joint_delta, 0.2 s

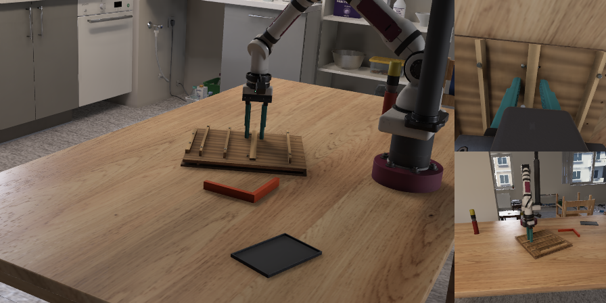R joints 0 46 97 -12 44 53, 431 2 33, 0 0 -100, -90 -44 0, 30. Camera -309 1556 567, 44 -84 -32, -87 -49 6

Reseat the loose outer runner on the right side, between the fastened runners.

R500502500503496500500
